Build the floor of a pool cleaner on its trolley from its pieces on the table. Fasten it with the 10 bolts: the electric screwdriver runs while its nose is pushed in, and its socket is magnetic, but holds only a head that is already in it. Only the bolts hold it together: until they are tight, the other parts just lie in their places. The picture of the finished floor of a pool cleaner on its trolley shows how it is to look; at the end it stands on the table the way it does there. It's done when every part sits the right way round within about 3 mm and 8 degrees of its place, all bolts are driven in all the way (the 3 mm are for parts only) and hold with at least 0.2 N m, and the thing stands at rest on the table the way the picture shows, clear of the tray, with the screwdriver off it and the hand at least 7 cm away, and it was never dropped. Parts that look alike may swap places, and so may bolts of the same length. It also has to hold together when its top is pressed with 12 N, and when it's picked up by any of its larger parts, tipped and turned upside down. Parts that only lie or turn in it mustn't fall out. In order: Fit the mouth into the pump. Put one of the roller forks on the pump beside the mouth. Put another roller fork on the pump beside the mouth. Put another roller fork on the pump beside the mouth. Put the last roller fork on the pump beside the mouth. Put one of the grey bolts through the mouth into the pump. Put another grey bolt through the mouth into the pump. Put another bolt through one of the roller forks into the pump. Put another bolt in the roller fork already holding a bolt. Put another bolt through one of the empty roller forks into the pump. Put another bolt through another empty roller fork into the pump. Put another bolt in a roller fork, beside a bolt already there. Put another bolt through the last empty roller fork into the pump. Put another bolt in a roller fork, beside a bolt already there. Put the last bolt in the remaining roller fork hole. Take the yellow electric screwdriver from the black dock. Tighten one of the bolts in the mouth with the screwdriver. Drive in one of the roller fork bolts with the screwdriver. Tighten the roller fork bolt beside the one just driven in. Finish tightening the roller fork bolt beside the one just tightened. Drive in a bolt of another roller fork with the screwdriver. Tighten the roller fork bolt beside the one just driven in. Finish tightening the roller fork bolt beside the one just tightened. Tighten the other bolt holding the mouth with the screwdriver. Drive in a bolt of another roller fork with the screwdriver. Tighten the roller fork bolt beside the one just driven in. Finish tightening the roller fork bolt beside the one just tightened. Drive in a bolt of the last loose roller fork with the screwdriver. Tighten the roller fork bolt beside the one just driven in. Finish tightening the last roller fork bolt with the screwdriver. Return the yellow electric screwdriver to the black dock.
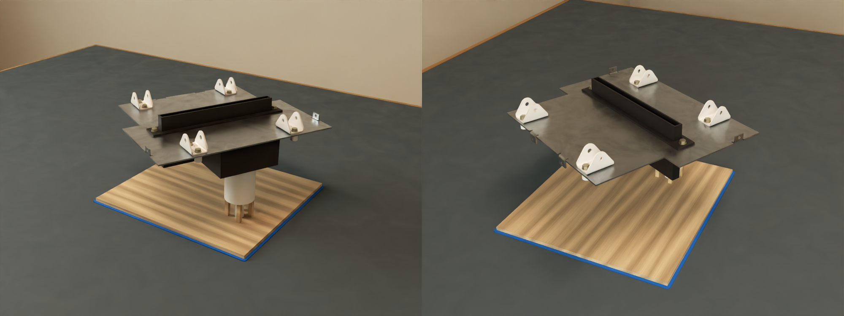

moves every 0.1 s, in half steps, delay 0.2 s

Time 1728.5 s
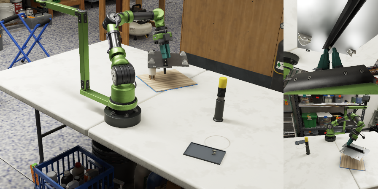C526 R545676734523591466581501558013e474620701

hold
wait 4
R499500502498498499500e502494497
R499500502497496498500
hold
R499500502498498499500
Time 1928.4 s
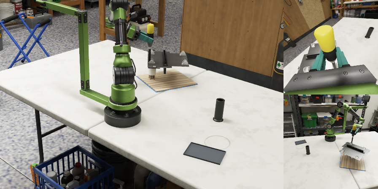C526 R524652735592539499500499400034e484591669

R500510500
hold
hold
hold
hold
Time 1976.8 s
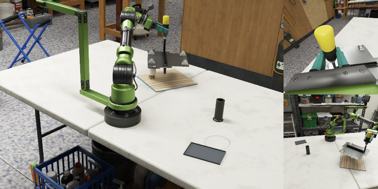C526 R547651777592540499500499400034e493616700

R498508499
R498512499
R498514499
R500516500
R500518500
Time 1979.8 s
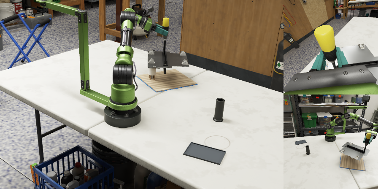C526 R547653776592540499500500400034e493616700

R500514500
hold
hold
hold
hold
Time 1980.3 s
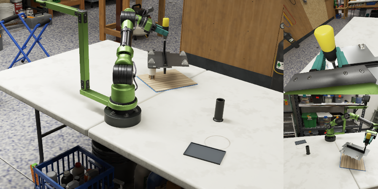C526 R547654777592540500500499400034e493616700

hold
hold
hold
hold
hold
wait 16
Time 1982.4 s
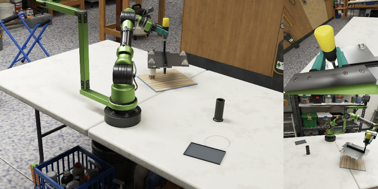C526 R547654776592540499500500400034e493616700

hold
hold
hold
hold
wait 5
R500506500
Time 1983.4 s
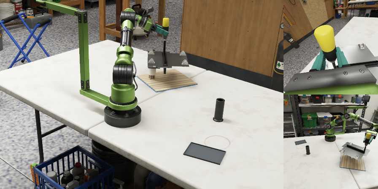C526 R547654776592540499500500400034e493616700

R500486500
R502464501
R504444501
R520440497
R551464487e530484485
R580486481
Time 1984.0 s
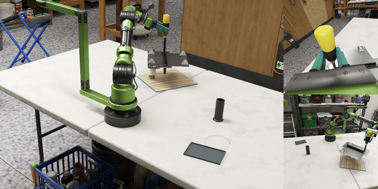C526 R548645777591540499500499400034e494615699

R592500477
R590504478
R581506479
R566508483
R539510491
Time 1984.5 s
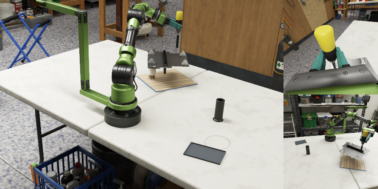C526 R571644771592540499499499400034e505612695

R515510496
hold
R500500500
hold
hold
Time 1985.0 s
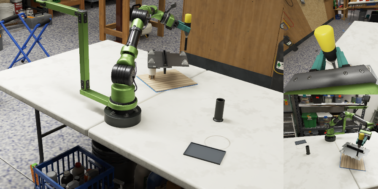C526 R576646770592540499500499400034e507612695

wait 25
R500504500
R502516501
R502522501
R500520500
R500514500
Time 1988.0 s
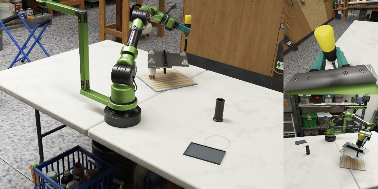C526 R577649770592540499500499400034e508613696

R500510500
R500506500
R500504500
R500506500
R500510500
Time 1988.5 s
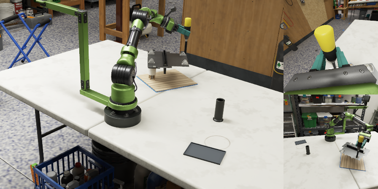C526 R577651770592540499500499400034e508613696

R500512500
R500514500
R500516500
R500518500
hold
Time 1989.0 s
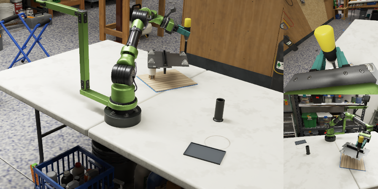C526 R577652770592540500500500400034e508614696

hold
hold
R501516498
hold
hold
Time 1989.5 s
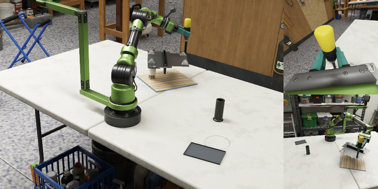C526 R576652771592539500500500400034e508614696

hold
hold
hold
hold
hold
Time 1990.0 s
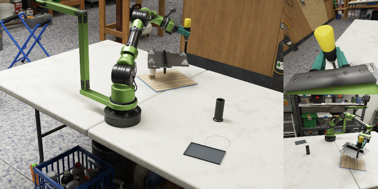C526 R577652771592540500500500400034e508614696

hold
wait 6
R500512500
R500508500
R500502500
R500498497
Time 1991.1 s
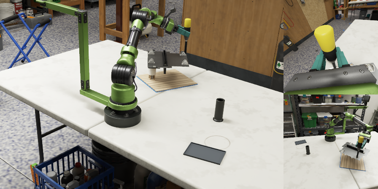C526 R577652771592540500500500400034e508614696

R500496497
R500496500
R500494500
hold
hold
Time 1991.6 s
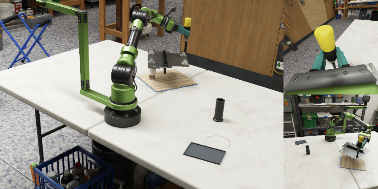C526 R577651770591540499499499400034e508614696

hold
hold
hold
hold
hold
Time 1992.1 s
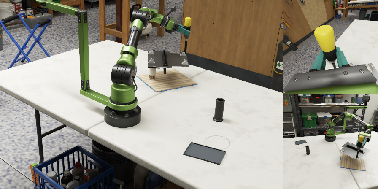C526 R577650770592540499500499400034e507613696

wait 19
R500500500
R500502500
R498504499
R500504497
R498504499
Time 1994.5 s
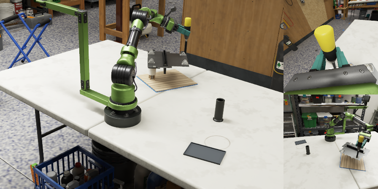C526 R576651770592540500500500400034e507613696

R497504498
hold
R498504496
R501504496
R503504495
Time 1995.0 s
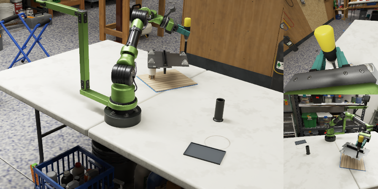C526 R576651770592539500500501400034e507613695

R506504499
hold
R505504503
R505504503
R502504504
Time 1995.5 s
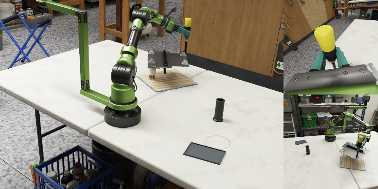C526 R577651770591541500500500400034e508613696

R500502503
R499502502
R497502500
R496500499
R497500498
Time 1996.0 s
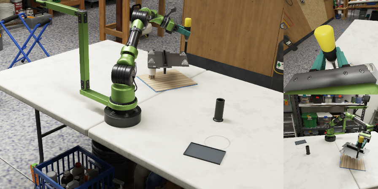C526 R577652771592540499499499400034e507614696

R498498496
R500498497
hold
R502500501
hold
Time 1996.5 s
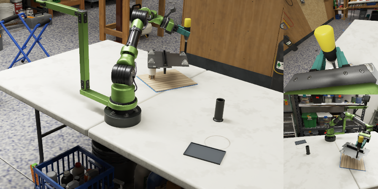C526 R576652770592540499500500400034e507613696

hold
hold
hold
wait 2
R498500499
R497502500
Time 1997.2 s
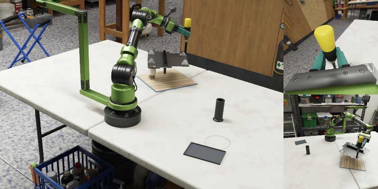C526 R577652770592540499500500400034e507613696

R497506500
R499508502
R499512502
R499514502
hold
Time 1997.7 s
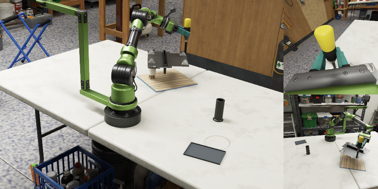C526 R576652770592540499499499400034e507614696

hold
hold
hold
hold
hold
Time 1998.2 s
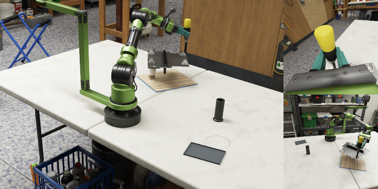C526 R576652770592539499499499400034e507614696

hold
hold
hold
hold
hold
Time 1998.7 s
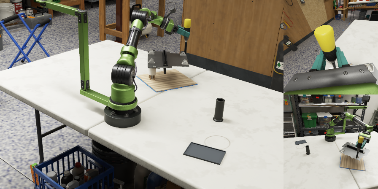C526 R576653770592539499499499400034e507614696

hold
R500504500
R500496500
R500496500
hold
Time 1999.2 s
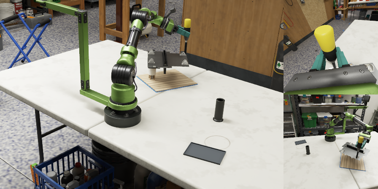C526 R577652770592540499499499400034e507614696

hold
hold
hold
hold
hold
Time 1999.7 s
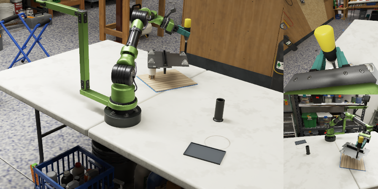C526 R577652770592540499499499400034e507614696

hold
hold
hold
R497490500
R497472500
R496448499
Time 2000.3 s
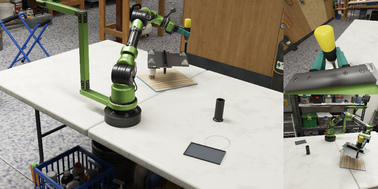C526 R577652770592540499499499400034e507614696

R493432500
R488430499
R487438498e497490493
R485464497
R484502498
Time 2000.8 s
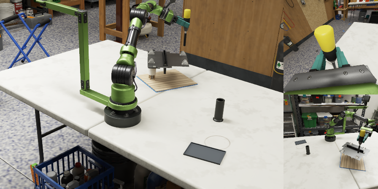C526 R574635770591540499500500400034e506611694

R483534500
R487550498
R490546497
R496530499
R497514500
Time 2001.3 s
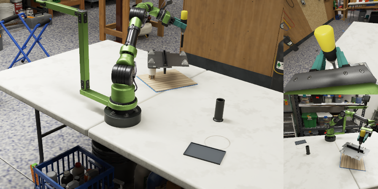C526 R570644770592540499500499400034e505610694

hold
R500500500
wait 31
R495502494506500495500
R490504486514500490500
R487506481518500488500
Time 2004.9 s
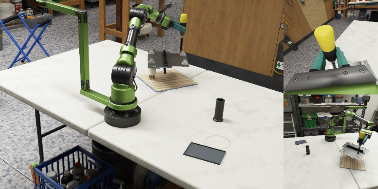C526 R570646769592539500499501400034e504610693

R486508478518500488500
R487510481515500489500
R489510485514500490500
R494512491509500494500
R498512499
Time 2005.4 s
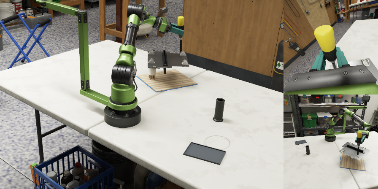C526 R567648764595529506501517401034e502604688

R502510501
hold
hold
hold
hold
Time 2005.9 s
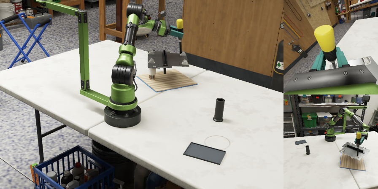C526 R567650764596529506501518402034e502604689

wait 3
R499500502
R500504503
R500506503
R502506501
R500506500
R499510502
R499512502500500500500
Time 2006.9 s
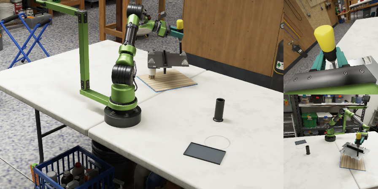C526 R567651764596528506501518402034e502605689

R499512504500500500500
R499510504
hold
hold
R498508503
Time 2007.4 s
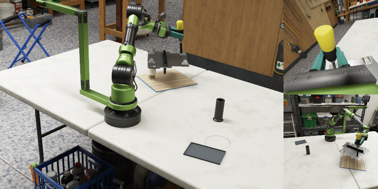C526 R567652764596527505500518402034e502606690

hold
hold
hold
hold
R496506502
